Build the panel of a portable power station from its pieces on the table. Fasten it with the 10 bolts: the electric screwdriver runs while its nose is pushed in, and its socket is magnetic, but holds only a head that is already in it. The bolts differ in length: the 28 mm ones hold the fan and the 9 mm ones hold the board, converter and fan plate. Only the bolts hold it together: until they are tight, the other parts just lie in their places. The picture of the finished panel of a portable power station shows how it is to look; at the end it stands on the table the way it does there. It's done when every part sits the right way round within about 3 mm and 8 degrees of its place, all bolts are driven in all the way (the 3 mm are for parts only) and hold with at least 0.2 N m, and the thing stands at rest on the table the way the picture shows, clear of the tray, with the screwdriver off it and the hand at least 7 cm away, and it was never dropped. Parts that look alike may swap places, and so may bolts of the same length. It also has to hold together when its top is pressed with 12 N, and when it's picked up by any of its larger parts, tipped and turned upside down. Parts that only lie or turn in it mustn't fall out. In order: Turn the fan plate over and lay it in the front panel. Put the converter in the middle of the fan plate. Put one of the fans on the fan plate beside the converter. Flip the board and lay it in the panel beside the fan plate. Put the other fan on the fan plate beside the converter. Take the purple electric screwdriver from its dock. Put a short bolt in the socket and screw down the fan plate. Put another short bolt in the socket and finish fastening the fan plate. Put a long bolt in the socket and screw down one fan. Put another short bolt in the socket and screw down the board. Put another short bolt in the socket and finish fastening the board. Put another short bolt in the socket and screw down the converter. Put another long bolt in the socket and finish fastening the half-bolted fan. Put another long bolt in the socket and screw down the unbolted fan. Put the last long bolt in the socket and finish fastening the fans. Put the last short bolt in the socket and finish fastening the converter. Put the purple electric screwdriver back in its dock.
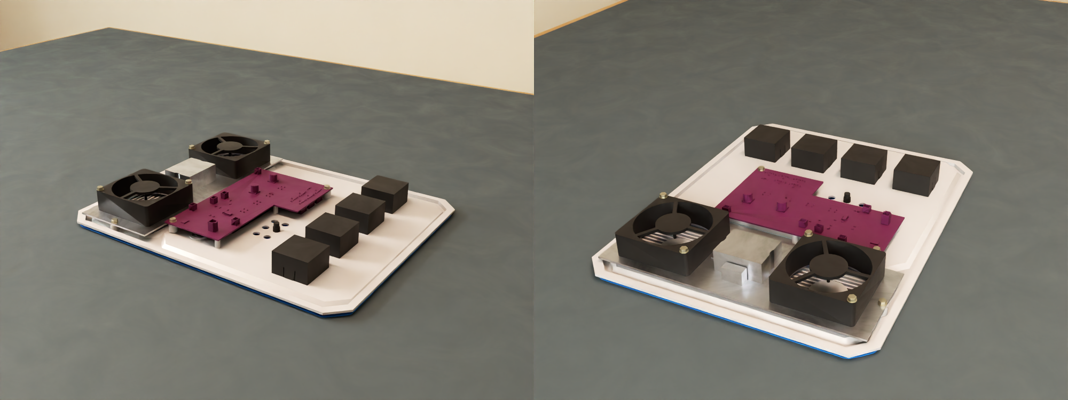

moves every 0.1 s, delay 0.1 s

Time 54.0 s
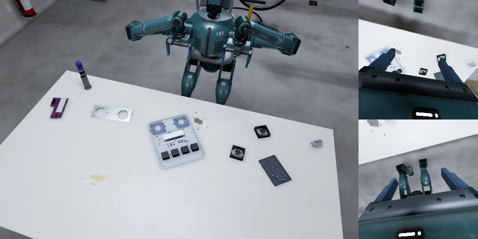C551 R500716535500600500405500530110e438695561 L569704503500600500595500469110e635683513

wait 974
R500497500 L500497500
R500490500e500490500 L500490500e500490500
R500481500e500480500 L500481500e500480500
R500474500e499473500 L500475500e501473500
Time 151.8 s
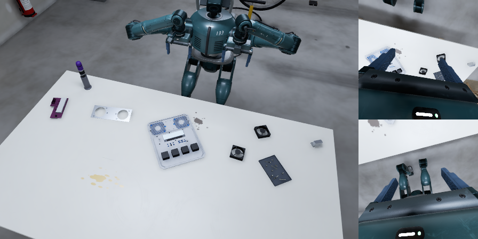C551 R500713535500600500405500530110e438694561 L569701503500600500595500469110e635682513

R500472500e499471500 L500472500e501471500
R500469500e500469500 L500469500e500468499
R500470501e499469499 L500470501e501469498
R500474500e499472499 L500473500e501472497
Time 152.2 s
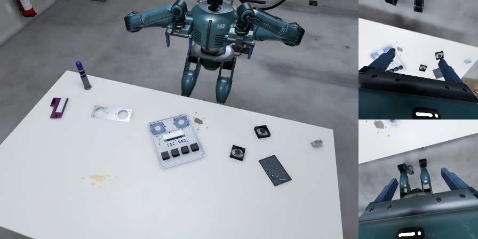C551 R500701535500600500405500530110e438682562 L569689503500600500595500469110e635670514

R500480500e498478498 L500479500e502477496
R500488500 L500488500e502485496
hold
hold
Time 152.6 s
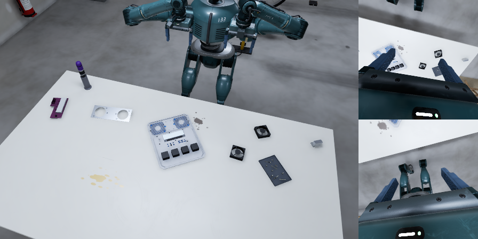C551 R500693535500600500405500530110e438672562 L569682503500600500595500469110e635661514

hold
hold
hold
hold
hold
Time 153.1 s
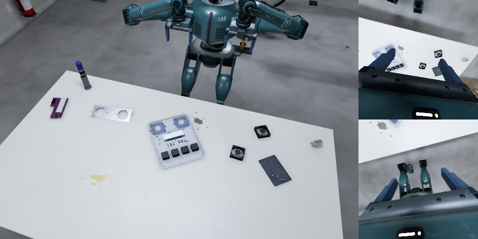C551 R500694535500600500405500530110e437672562 L569682503500600500595500469110e635661513

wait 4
B506500500
B519500500
B536500500
R499501496 B549500500
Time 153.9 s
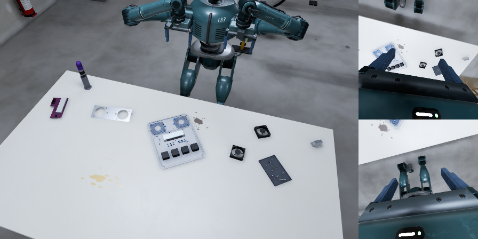C551 R499693531499600499405500530110e436672559 L568681499500600500595500469110e634661511

B557500501
B558500501
B555500501
B547500500
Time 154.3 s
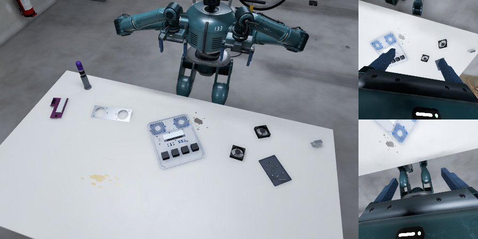C551 R492694508500600500404500530110e430672538 L561682476500600500595500469110e628661490

B533500500
B517500500
hold
hold
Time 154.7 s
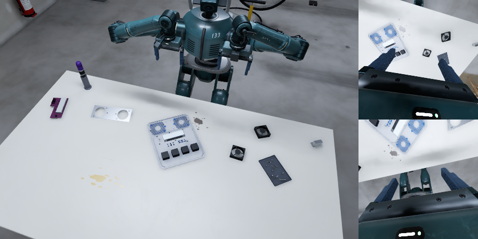C551 R488694496500600500404500530110e426672523 L557682464500600500595500470110e623661475

hold
hold
hold
hold
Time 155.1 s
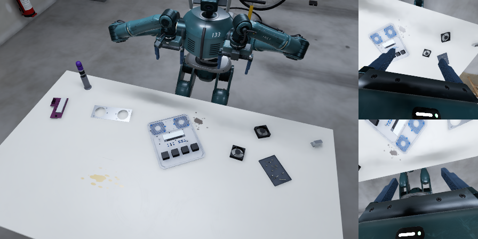C551 R488694497500600500404500530110e426672524 L557682465500600500595500469110e624661476

hold
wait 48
R498502500500502500500
R495504499500505500500e495499507
R488509498501511500486e490496515
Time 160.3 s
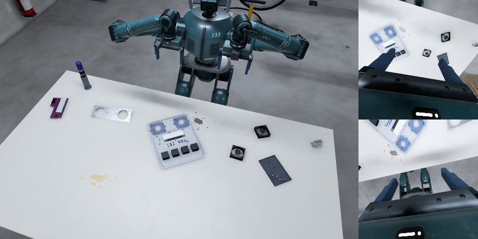C551 R488694497500600500405500530110e426672524 L557682465500600500595500470110e624661476

R481514498501518500500e485493523
R475520497502524500500e482492529
R470524496502529500500e482492532
R468526495502532500500
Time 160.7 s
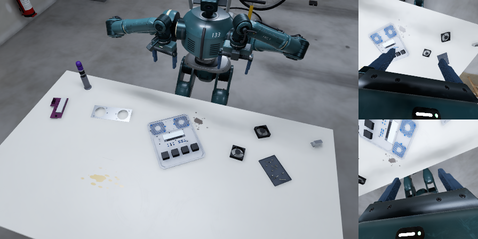C551 R481699496500600502414499552096e420670532 L557682465500600500595500469110e624661476

R467526495502533501500
R466527495502533501500e487513520
R466527496502532502500
R466526496502532502500
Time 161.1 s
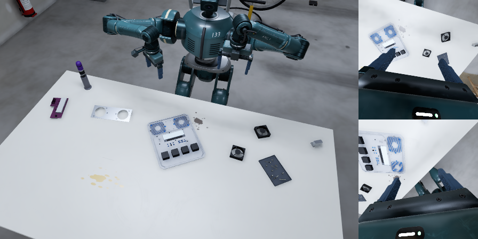C551 R467710494500600505447496585096e414672542 L557682465500600500595500470110e624661476

R467526496502532502500
R466527495502533502500
R467527495502533502500
R467526496502532503500
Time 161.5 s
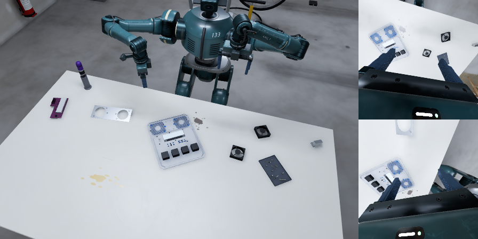C551 R453722492501600508491492599096e410678549 L557682465500600500595500470110e624661476

R467526496503532503500e496507510
R468527496503531503500
R468526495502531503500
R467527495502532504500
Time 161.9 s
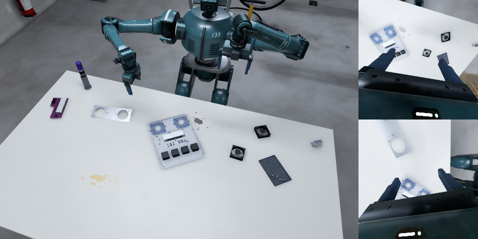C551 R439733490502599512537488592096e408682553 L557682465500600500595500469110e624661476

R467526496502532504500
R468527496503532504500
R467527495503532505500
R468527495503531505500
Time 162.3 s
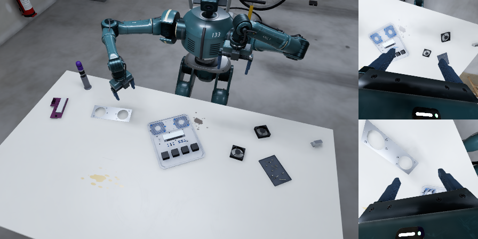C551 R425744489503599515575488565096e407686555 L557682465500600500595500470110e624661476

R467527495502532505500
R467527495502531505500
R467527495503531506500
R471527496503529505500
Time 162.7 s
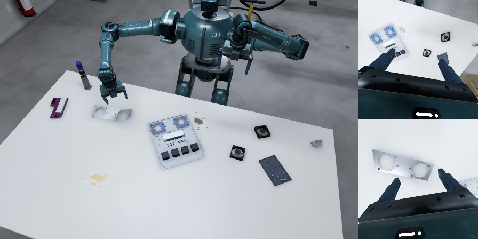C551 R411755487503598517597492524096e407690552 L557682465500600500595500470110e624661476

R476528497502524505500
R481530498501518504500
R488529498500511502500
R494524499500505501500
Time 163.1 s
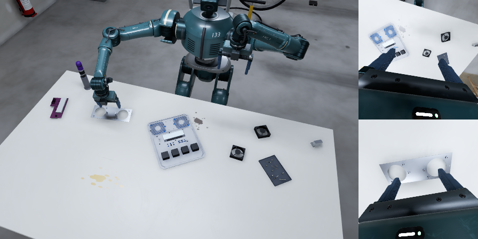C551 R401767486504598520599499489096e409694548 L557682465500600500595500470110e624661476

R498516500
R500509500
hold
hold
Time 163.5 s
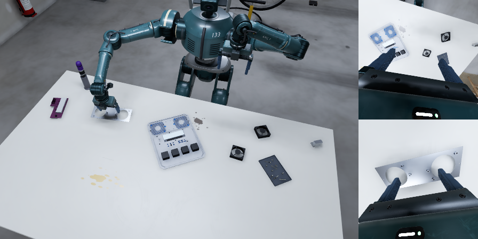C551 R399775486504598520599499484096e409697546 L557682465500600500595500470110e624661476

hold
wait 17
R500501500
R500504500
R500508501
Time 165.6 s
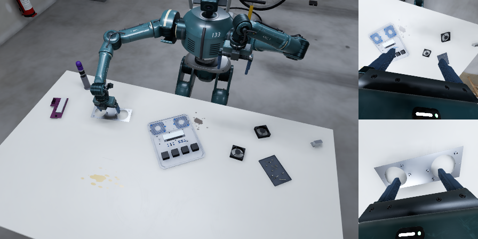C551 R399775486504598520599500485096e409697546 L557682465500600500595500470110e624661476

R501512502
R501513502
R501513502
R500511502
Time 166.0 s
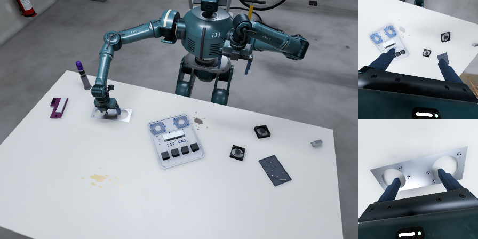C551 R399779486504598520599500485096e410699545 L557682465500600500595500470110e624661476

R500507502
R500504501
hold
hold
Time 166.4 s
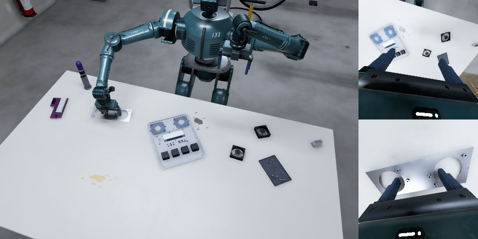C551 R400782487504598520599500485096e410700545 L557682465500600500595500470110e624661476

R500500500500500500466
hold
hold
hold
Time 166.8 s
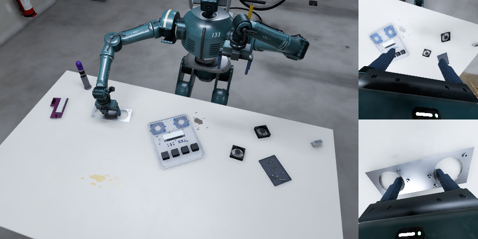C551 R399783487503598520599500485084e410701545 L557682465500600500595500470110e624661476

hold
hold
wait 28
L499501499
L497503496499500502500
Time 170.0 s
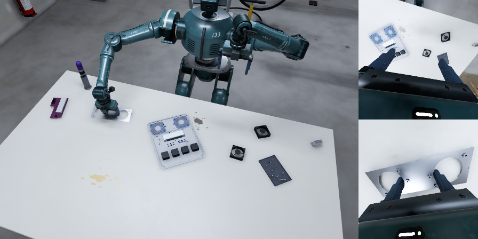C551 R399783487503598520599500485075e410701545 L557682465500600500595500470110e624661476

L494507491498500504500
L491510486497500506500
L488512482495501507500
L486514477493501509500
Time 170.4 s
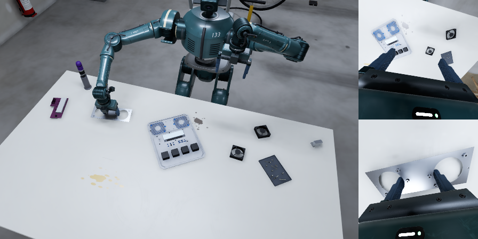C551 R399783487503598520599500485075e410701545 L554685461494600497595505469110e624663475

L485517473492501511500
L483519468490502512500
L482520463487503512500
L482519460485503513500
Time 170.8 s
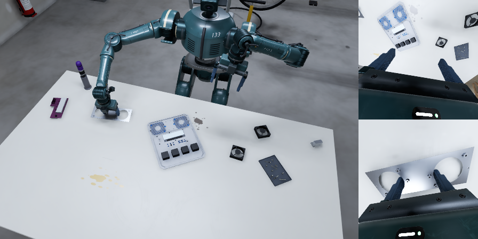C551 R400783487503598520599500485075e410701545 L547692449479597485593515466110e626669473

L483519457483504513500e511519500
L485518456481506513500
L486517456477507512500
L488515457475509511500
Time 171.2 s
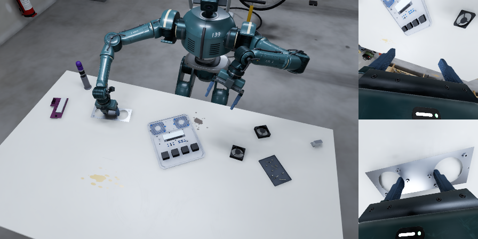C551 R399783487503598520599500485075e410700545 L540700431460585465586522455110e630677473

L489512460473510509500
L491511464471512508500
L492509472469514506500
L493507480467515504500
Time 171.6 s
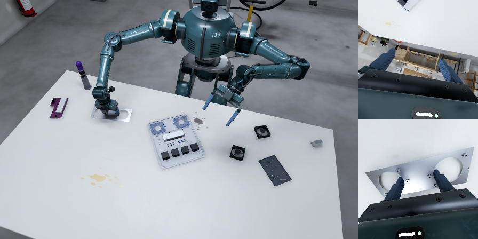C551 R399783487503598520599500485075e410700545 L536705415443561444576511436110e634687474

L492503487464517503500
L490497494461519501500e511526509
Re500497499 L490491500458520498500
L490489508456520496500e507524508
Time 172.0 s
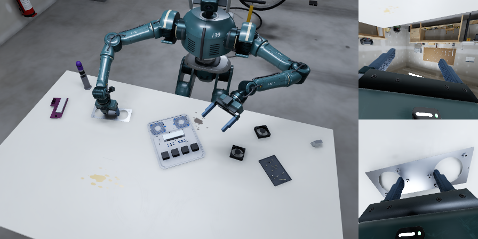C551 R400783487503598520599500485075e410701545 L532706410427527438557474422110e640696477

L491490515455520495500
L493495520453519494500
L494495523451517493500
L496500526451515493500
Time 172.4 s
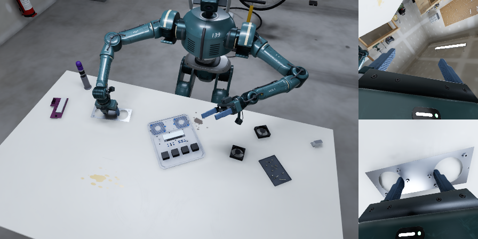C551 R399783487503598520599500485075e410700545 L529702417411496454533424444110e642705481

L499505529452515493500e501519507
L502512531454514493500
L504518532457513494500
L505525533459513494500e501518508
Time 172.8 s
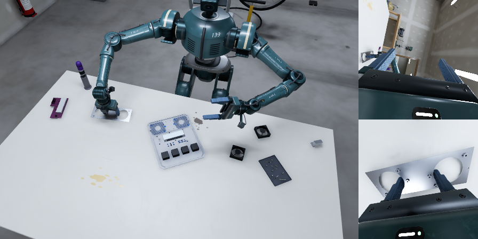C551 R399783487504598520599500485075e410699545 L529705429403482481518402501110e643713484

L508527531463513494500
L509529530467513495500e501515508
L511531528471512495500
L511531526475511496500e501513508
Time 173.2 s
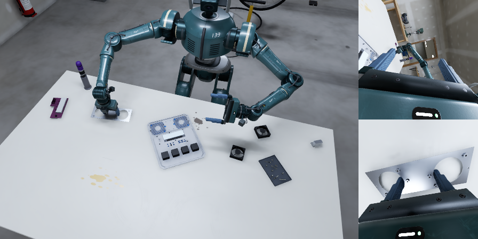C551 R399783487504598520599500485075e410700545 L532717441401487507515413547110e644720487

L512528522478510496500
L511525519482510497500e500509506
L510521515485508498500
L507517512489506498500
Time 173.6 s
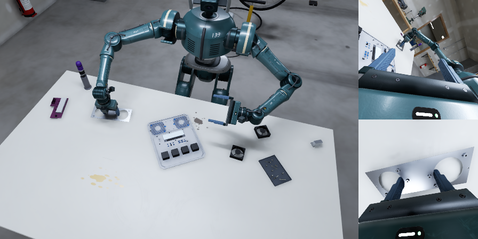C551 R399782487503598520599500485075e410700545 L537728450403496524520430569110e645724490

L506512508493505498500
L504507505496503499500e499504502
hold
hold
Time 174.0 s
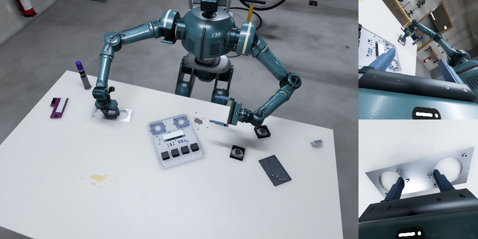C551 R399783487503598520599500485075e410700545 L539732453404500529523437574110e645725491

hold
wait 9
R500496500
R500490500
R500481500
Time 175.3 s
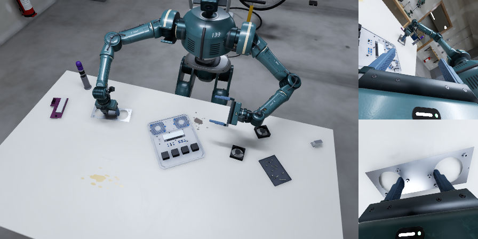C551 R399782487503598520599500485075e410699545 L539732453404500529523437574110e645726491

R501473501
R505467499499501498500
R511466498499503496500
R524470495498506491500
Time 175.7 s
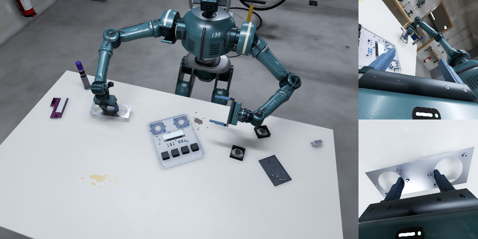C551 R400772487504598519599499484075e409695548 L539732453404500529523437574110e645726491

R537476492497509487500
R549481490497511482500
R557482488497513479500
R560484488497514478500
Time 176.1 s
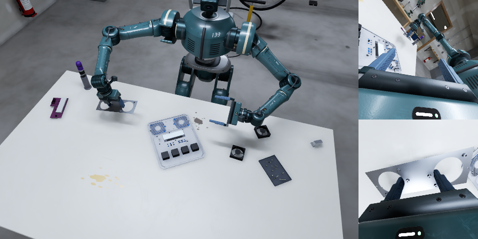C551 R414761484523596513594481473075e408694550 L539732453404500529523437574110e645726491

R560484487497514477500
R560484487498514476500
R560483487498513476500e500505501
R561483487499513476500
